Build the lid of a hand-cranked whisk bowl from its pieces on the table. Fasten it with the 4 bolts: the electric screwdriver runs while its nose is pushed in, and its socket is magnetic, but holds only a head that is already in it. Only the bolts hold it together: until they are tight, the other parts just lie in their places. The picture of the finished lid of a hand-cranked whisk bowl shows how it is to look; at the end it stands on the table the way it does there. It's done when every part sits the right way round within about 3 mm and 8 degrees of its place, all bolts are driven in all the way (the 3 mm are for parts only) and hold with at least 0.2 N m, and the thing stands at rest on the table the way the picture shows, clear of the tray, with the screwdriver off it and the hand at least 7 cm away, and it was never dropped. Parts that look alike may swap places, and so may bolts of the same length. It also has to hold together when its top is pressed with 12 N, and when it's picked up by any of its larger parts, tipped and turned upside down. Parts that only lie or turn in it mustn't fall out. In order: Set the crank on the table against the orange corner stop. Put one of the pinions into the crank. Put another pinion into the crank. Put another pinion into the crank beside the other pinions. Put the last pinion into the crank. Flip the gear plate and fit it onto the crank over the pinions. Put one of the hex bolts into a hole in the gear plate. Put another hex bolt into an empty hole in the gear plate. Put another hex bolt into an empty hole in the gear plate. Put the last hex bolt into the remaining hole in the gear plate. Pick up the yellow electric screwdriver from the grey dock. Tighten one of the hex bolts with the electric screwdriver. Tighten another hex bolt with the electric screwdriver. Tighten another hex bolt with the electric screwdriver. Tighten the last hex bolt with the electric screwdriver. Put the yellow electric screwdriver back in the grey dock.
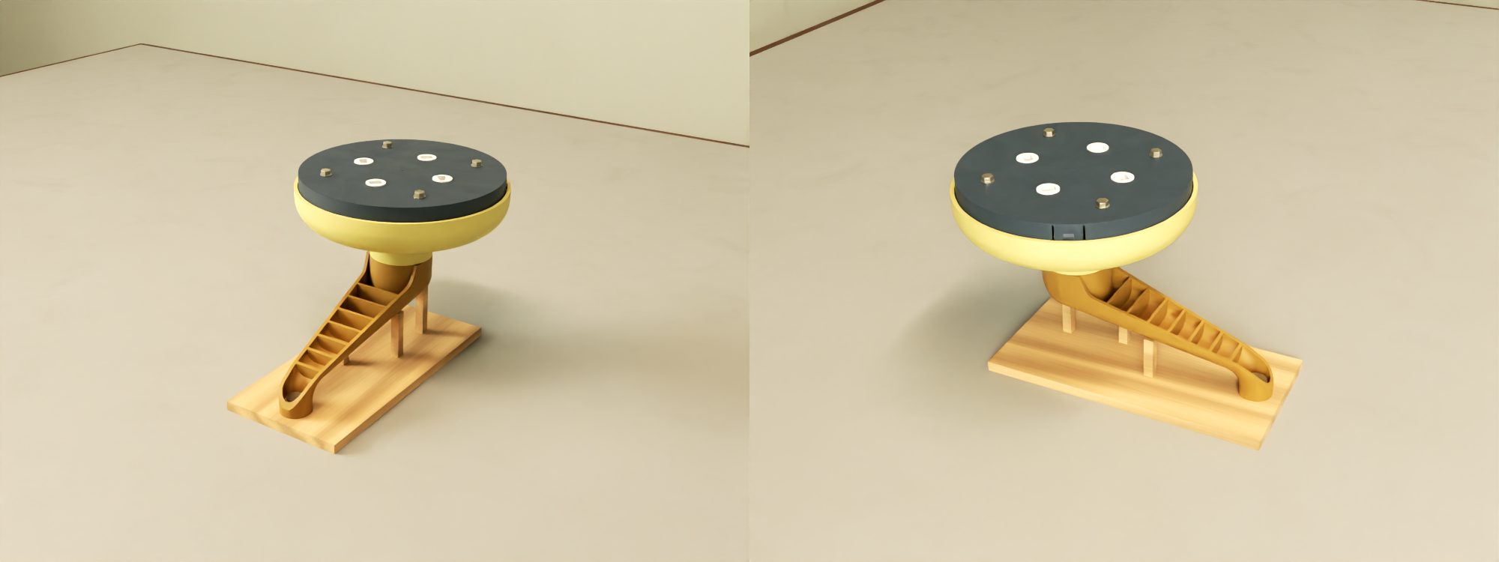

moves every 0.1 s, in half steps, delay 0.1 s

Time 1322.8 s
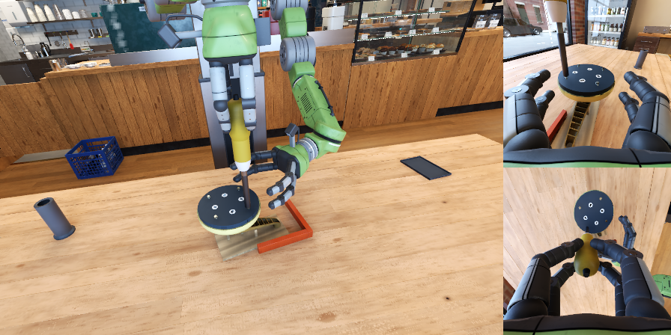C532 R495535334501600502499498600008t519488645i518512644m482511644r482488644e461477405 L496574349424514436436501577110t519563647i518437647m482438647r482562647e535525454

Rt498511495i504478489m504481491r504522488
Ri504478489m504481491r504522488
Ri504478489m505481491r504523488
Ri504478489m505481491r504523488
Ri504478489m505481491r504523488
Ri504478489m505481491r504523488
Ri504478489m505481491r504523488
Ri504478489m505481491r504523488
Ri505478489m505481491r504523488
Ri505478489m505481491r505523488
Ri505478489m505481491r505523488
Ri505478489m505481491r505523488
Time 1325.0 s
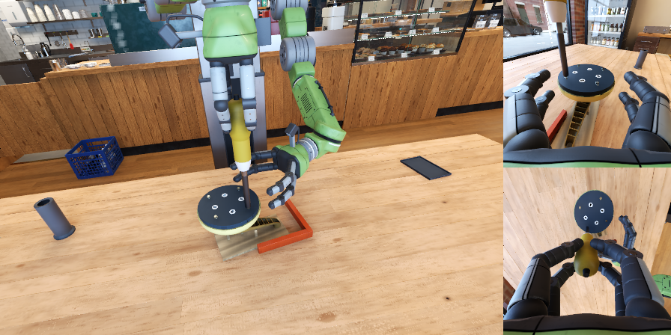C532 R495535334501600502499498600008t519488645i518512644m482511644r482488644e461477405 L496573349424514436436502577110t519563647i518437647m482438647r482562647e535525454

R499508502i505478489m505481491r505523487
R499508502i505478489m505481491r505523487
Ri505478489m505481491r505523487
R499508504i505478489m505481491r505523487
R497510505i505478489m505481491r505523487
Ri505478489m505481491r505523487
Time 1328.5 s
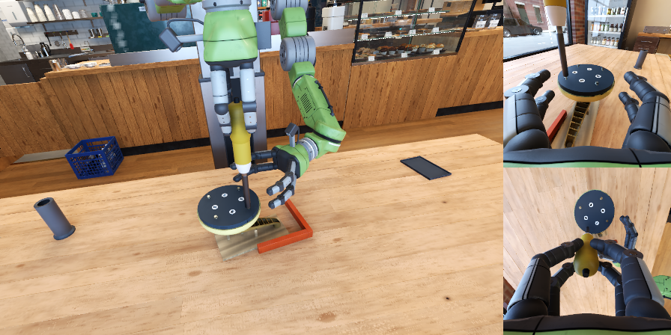C532 R495536334501600502499498600008t519488645i518512644m482511644r482488644e461478405 L496573349424514436436502577110t519563647i518437647m482438647r482562647e535525454

Ri506479489m506482491r506523487
Ri506479489m506482491r506523487
Ri506479489m506482491r506523487
Ri506479489m506482491r506523487
Ri506479489m506482491r506523487
Ri506479489m506482491r506523487
Ri506479489m506482491r506523487
Ri506479489m506482491r506523487
Ri506479489m506482491r506523487
Ri506479489m506482491r506523487
Ri506479489m506482491r506523487e500480500
Ri506479489m506482491r506523487 Le499500498
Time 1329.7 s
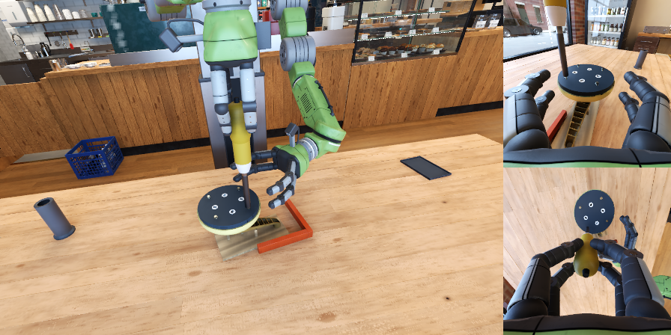C532 R495536334501600502499498600008t519488645i518512644m482511644r482488644e461478405 L496573349424514436436502577110t519563647i518437647m482438647r482562647e535525454

Ri506479489m506482491r506523487
R499512502i506479489m506482491r506523487
R498512501t498512495i506479489m506482492r506524487
R500512500i506479490m506482492r506524487
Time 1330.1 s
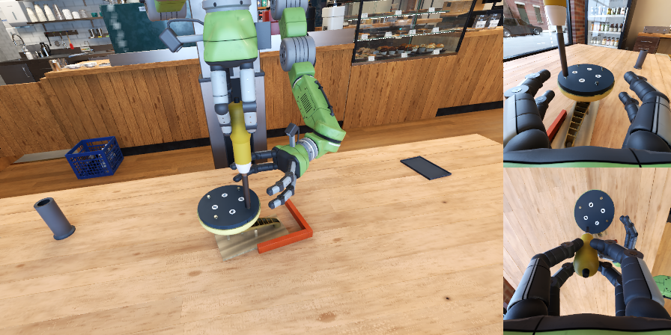C532 R495536334501600502499498600008t519488645i518512644m482511644r482488644e461475405 L496573349424514436436502577110t519563647i518437647m482438647r482562647e535525454

R501512504i506479490m506482492r506524487
R500512508i506479490m506482492r506524487
Ri506479489m506482491r506524486
R498510509i506479489m506482491r506524486
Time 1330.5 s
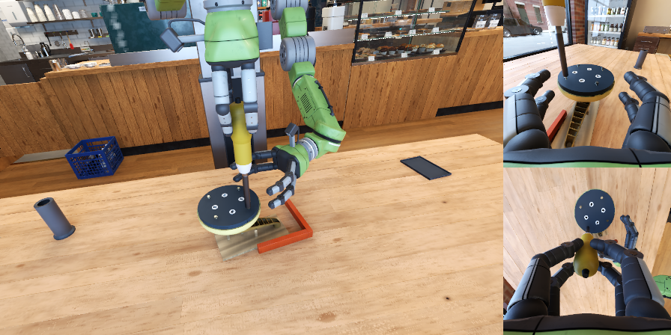C532 R495536334501600502499498600008t519488645i518512644m482511644r482488644e461475405 L496573349424514436436502577110t519563647i518437647m482438647r482562647e535525454

Ri506479489m506482491r506524486
R496510507i506479489m506482491r506524486
R493512506i506479490m506482492r506524487
R493510504i506479489m506482492r506523487
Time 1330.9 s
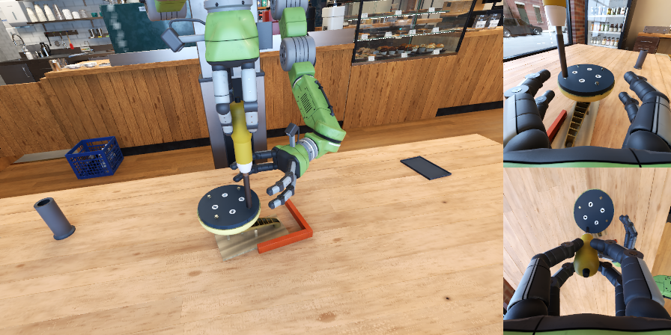C532 R495536335501600502499498600008t519488645i518512644m482511644r482488644e460476406 L496573349424514436436502577110t519563647i518437647m482438647r482562647e535525454

Ri506478489m506482492r506523487
R494510502i506478489m506482492r506523487
R494510500i506478489m506482492r506523487
R496510499i506479489m506482492r506523487
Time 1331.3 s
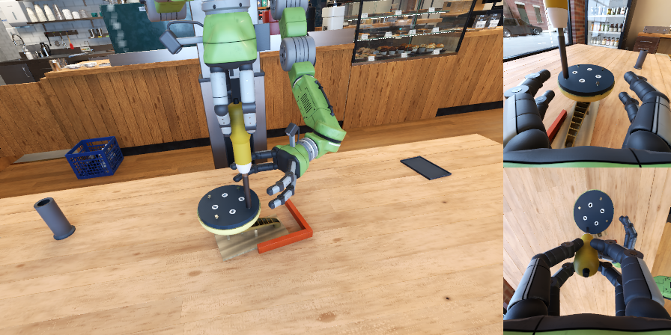C532 R494536335502600502499498600008t519488645i518512644m482511644r482488644e460476406 L496573349424514436436502577110t519563647i518437647m482438647r482562647e535525454

R498510499i506479489m507482492r506523487
R500510500i506479489m507482492r506523487
R501510502i506479489m507482492r506523487
R499508504i506479489m507482492r506523487
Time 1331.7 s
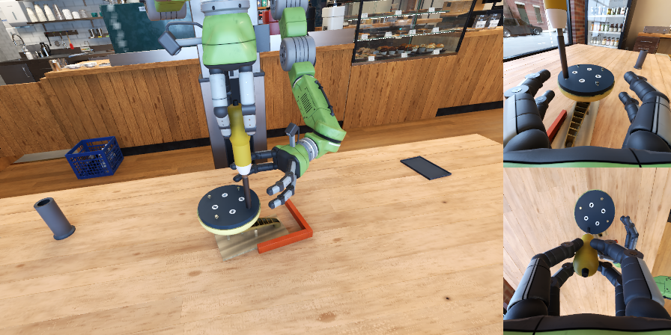C532 R495537334502600502499498600008t519488645i518512644m482511644r482488644e461476405 L496573349424514436436502577110t519563647i518437647m482438647r482562647e535525454

R498508507i506479489m507482491r506524486
R498510507i506479489m507482491r506524486
Ri506479489m507482492r506523487
Ri506479489m507482492r506523487
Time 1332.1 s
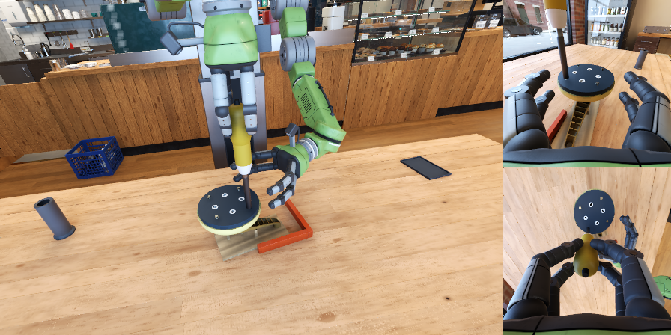C532 R495537334502600502499498600008t519488645i518512644m482511644r482488644e460476405 L496573349424514436436502577110t519563647i518437647m482438647r482562647e535525454

Ri506479489m507482492r506523487
Ri506479489m507482492r506523487
Ri506479489m507482492r506523487
Ri506479489m507482492r506523487
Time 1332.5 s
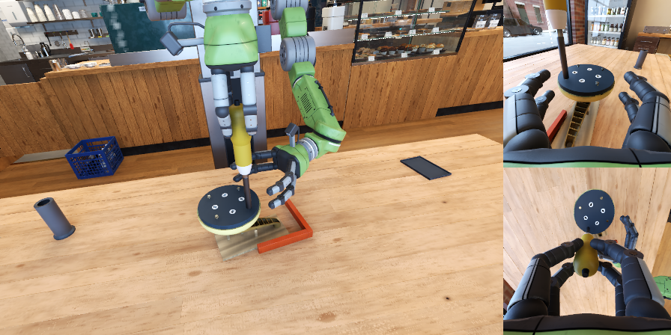C532 R495537334501600502499498600008t519488645i518512644m482511644r482488644e461476405 L496573349424514436436502577110t519563647i518437647m482438647r482562647e535525454

Ri506479489m507482492r506523487
Ri506479489m507482492r506523487e500490500
Ri506479489m507482492r506523487 Le501500498
Ri506479489m507482492r506523487
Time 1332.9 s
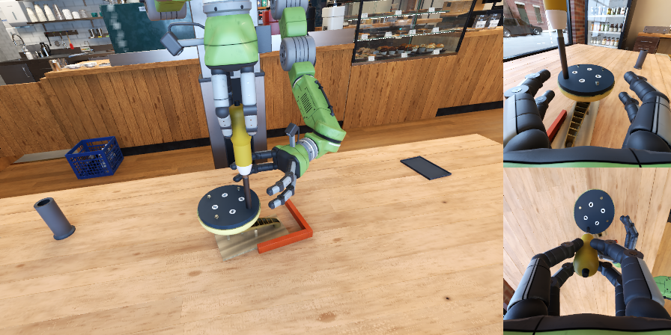C532 R495537334502600502499498600008t519488645i518512644m482511644r482488644e460474405 L496573349424514436436502577110t519563647i518437647m482438647r482562647e535524454

Ri506479489m507482492r506523487
R497508503i506479489m507482492r506523487
Ri506479489m507482492r506523487
Ri507479489m507482492r506523487
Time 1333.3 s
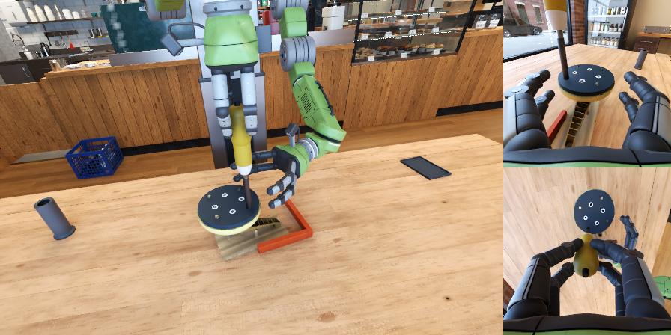C532 R495537334502600502499498600008t519488645i518512644m482511644r482488644e460475405 L496573349424514436436502577110t519563647i518437647m482438647r482562647e535525454

Rt497512494i507479489m507482492r506523487
R497510505i507479489m507482492r506523487
Ri507479489m507482492r506523487
Ri507479490m507482492r506523487
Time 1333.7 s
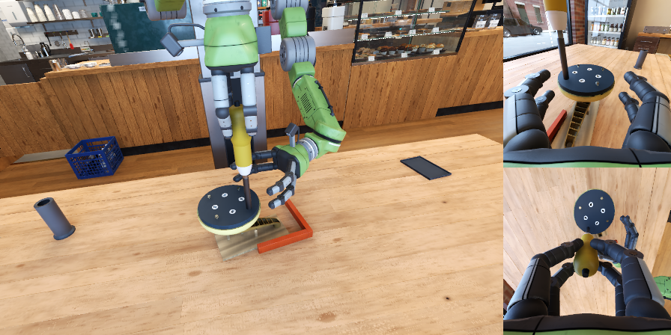C532 R495537334502600502499498600008t519488645i518512644m482511644r482488644e460475405 L496573349424514436436502577110t519563647i518437647m482438647r482562647e535525454

Ri507479490m507482492r506523487
R497510503i507479490m507482492r506523487
Ri507479490m507482492r506523487
Ri507479489m507482491r506523487
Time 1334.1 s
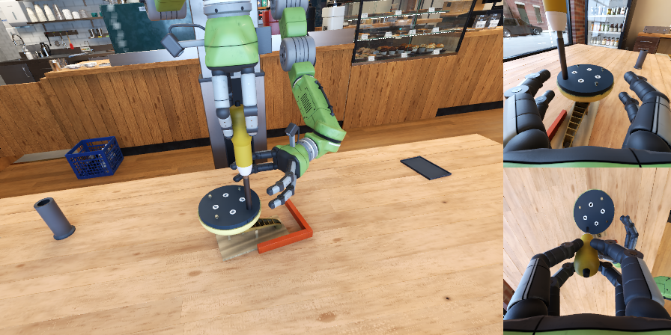C532 R495537334502600502498498600008t518488645i518512644m482512644r482488644e460475406 L496573349424514436436502577110t519563647i518437647m482438647r482562647e535525454

Ri507479489m507482492r506523487
Ri507479489m507482492r506523487
Ri507479489m507482492r506523487
Ri507479489m507482492r506523487
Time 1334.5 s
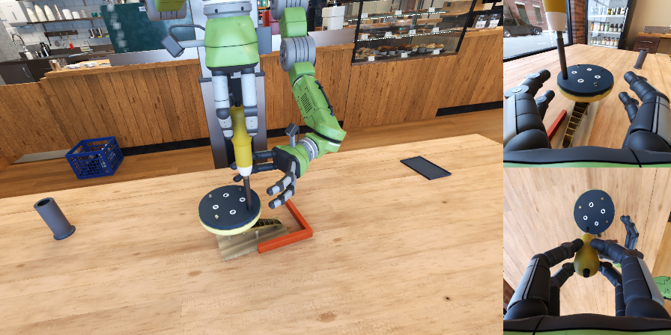C532 R495537334502600502498498600008t518488644i518512644m482512644r482488644e460475406 L496573349424514436436502577110t519563647i518437647m482438647r482562647e535525454

Ri507479489m507482492r506523487
Ri507479489m507482492r506523487
Ri507479489m507482492r506523487
Ri507479489m507482492r506523487
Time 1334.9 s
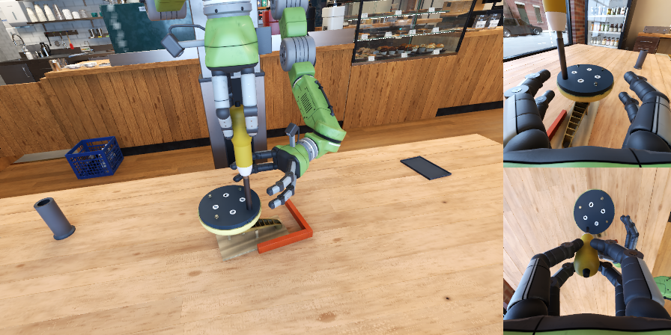C532 R495537334502600502499498600008t518488644i518512644m482512644r482488644e460475406 L496573349424514436436502577110t519563647i518437647m482438647r482562647e535525454

Ri507479489m507482492r506523487
Ri507479489m507482492r506523487
Ri507479489m507482492r506523487
Ri507479489m507482492r506523487
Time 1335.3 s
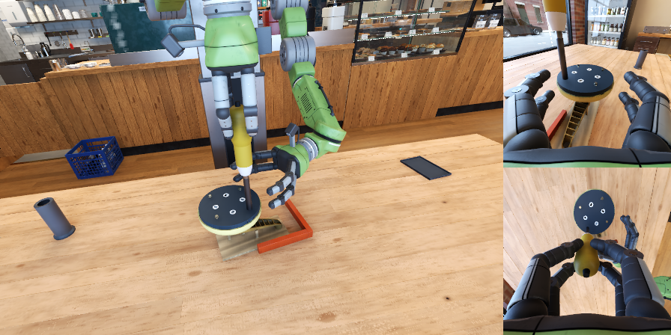C532 R495537334502600502499498600008t518488644i518512644m482512644r482488644e460475406 L496573349424514436436502577110t519563647i518437647m482438647r482562647e535525454

Ri507479489m507482492r506523487
Ri506479489m507482491r506523487
Ri506479489m507482491r506523487
Ri506479489m507482492r506523487
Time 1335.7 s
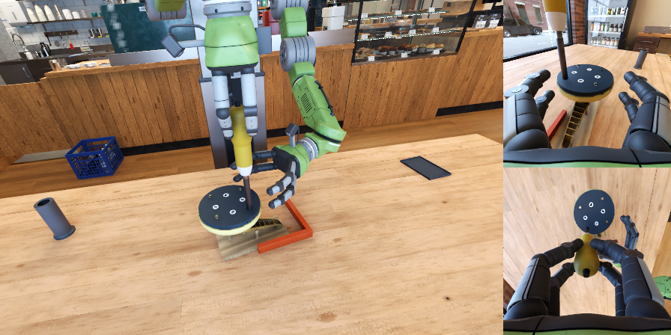C532 R495537334502600502499498600008t518488644i518512644m482512644r482488644e460475406 L496573349424514436436502577110t519563647i518437647m482438647r482562647e535525454

Ri506479489m507482492r506523487
Rt498512495i506479489m507482492r506523487
Ri506479489m507482492r506523487
Ri506479489m507482491r506523487
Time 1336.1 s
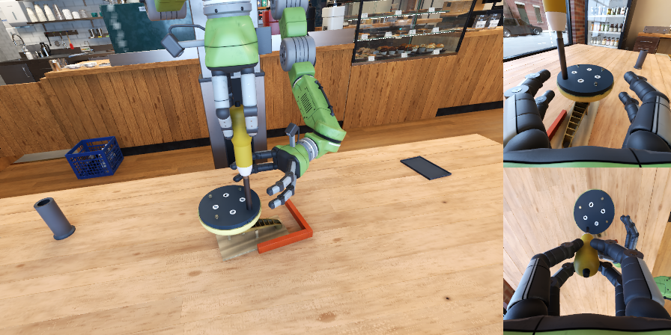C532 R495537334502600502499498600008t519488645i518512644m482512644r482488644e460475406 L496573349424514436436502577110t519563647i518437647m482438647r482562647e535525454

Ri507479489m507482491r506523487
Ri507479489m507482491r506523487
Ri507479489m507482491r506523487
Ri507479489m507482491r506523487
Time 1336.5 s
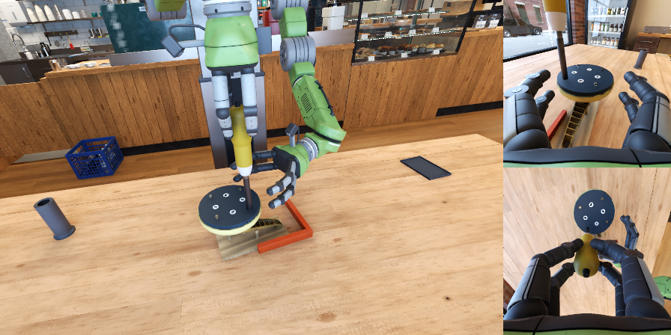C532 R495537334502600502499498600008t519488645i518512644m482512644r482488644e460475406 L496573349424514436436502577110t519563647i518437647m482438647r482562647e535525454

Ri507479489m507482491r506523487
Ri507479489m507482491r506523487
Ri507479489m507482491r506523487
Ri507479489m507482491r506523487
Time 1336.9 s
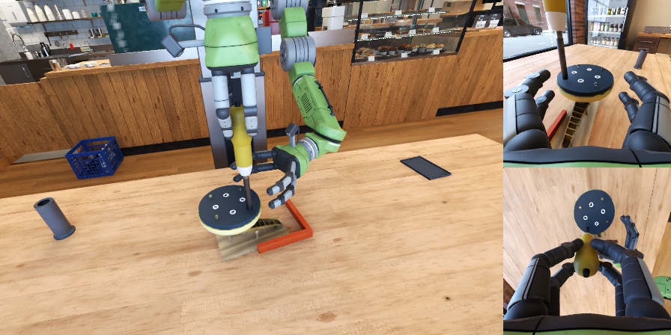C532 R495537334502600502499498600008t519488645i518512644m482512644r482488644e460475406 L496573349424514436436502577110t519563647i518437647m482438647r482562647e535525454

Ri507479489m507482491r506523487
Ri507479489m507482491r506523487
Ri507479489m507482491r506523487
Ri507479489m507482491r506523487
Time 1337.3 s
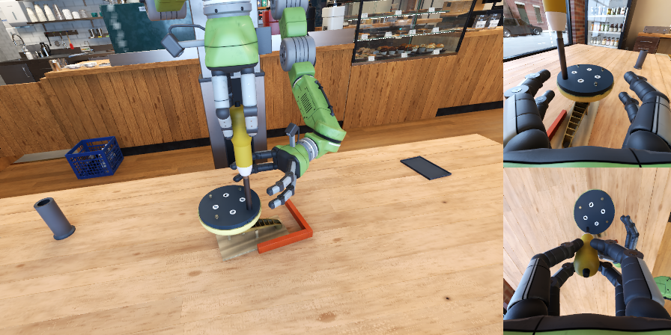C532 R495537334502600502499498600008t519488645i518512644m482512644r482488644e460475406 L496573349424514436436502577110t519563647i518437647m482438647r482562647e535525454

Ri507479489m507482491r506523487
Ri507479489m507482491r506523487
Ri507479489m507482491r506523487
Ri507479489m507482491r506523487
Ri507479489m507482491r506523487
Ri507479489m507482491r506523487
Ri507479489m507482491r506523487
Ri507479489m507482491r506523487
Ri507479489m507482491r506523487
Ri507479489m507482491r506523487
Ri507479489m507482491r506523487
Ri507479489m507482491r506523487
Ri507479489m507482491r506523487
Ri507479489m507482491r506523487
Ri507479489m507482491r506523487
Ri507479489m507482491r506523487
Ri507479489m507482491r506523487
Ri507479489m507482491r506523487
Ri507479489m507482491r506523487
Ri507479489m507482491r506523487
Ri507479489m507482491r506523487
Ri507478489m507482491r506523487
Ri507478489m507482491r506523487
Ri507479489m507482491r506523487
Ri507479489m507482491r506523487
Ri507479489m507482491r506523487
Ri507478489m507482491r506523487
Ri507478489m507482491r506523487
Ri507479489m507482491r506523487
Ri507479489m507482491r506523487
Ri507479489m507482491r506523487
Ri507478489m507482491r506523487
Ri507478489m507482491r506523487
Ri507478489m507482491r506523487
Ri507479489m507482491r506523487
Ri507479489m507482491r506523487
Ri507478489m507482491r506523487
Ri507478489m507482491r506523487
Ri507478489m507482491r506523487
R495508505i507478489m507482491r506523487
R491506506499500498500i507478489m507482491r506523487
R486502508498500494500i507478489m507482491r506523487
R480500510498500492500i507478489m507482491r506523487
R472502512496500486500i507478489m507482491r506523487e469534523
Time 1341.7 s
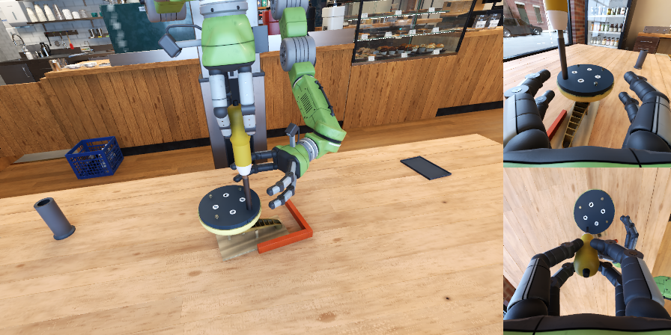C532 R494537335505600501498499600008t519488645i518512644m482511644r482488644e458477408 L496573349424514436436501577110t519563647i518437647m482438647r482562647e535525454

R461504517492500479500i507478489m507482492r506523488 Le501498498
R452508521491500474500i507478489m507482492r506523488
R448510522490500470500i507478488m507482491r507523487
R450512522490500470500i507478488m507482491r506523487
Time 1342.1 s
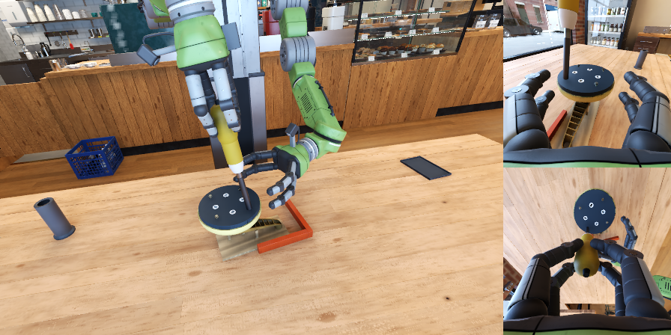C532 R488537337519598495499505600008t519488645i518512644m482512644r482488644e450484415 L496573349424514437436502577110t519563647i518437647m482438647r482562647e535525454

R453512519491502474500i507478489m507482491r507523487
R461506517492500479500i507478489m507482491r507523487
R473494514494500487500i507478488m507482491r507523487
R488484509499500496500t498512494i507478488m507482491r507523487
